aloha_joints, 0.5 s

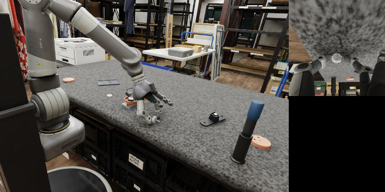R joints 89 -10 52 134 -33 39 -31, 357 -317 26, 7 -47 -88, 100 4 5, 43, tips 0 -34 175, 30 125 157, 0 32 178, -30 125 157. Torso joints 464. Base. Camera -236 -680 427, 75 53 -40, 60 -80 7
[1.559, -0.171, 0.908, 2.332, -0.575, 0.689, -0.541, 0.28, 0.000, -0.034, 0.175, 0.030, 0.125, 0.157, 0.000, 0.032, 0.178, -0.030, 0.125, 0.157, 0.464, 0.000, 0.000, 0.000]

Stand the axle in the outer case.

[1.561, -0.165, 0.908, 2.332, -0.572, 0.689, -0.535, 0.11, 0.000, -0.022, 0.173, 0.030, 0.119, 0.163, 0.000, 0.013, 0.173, -0.030, 0.119, 0.163, 0.464, 0.000, 0.000, 0.000]
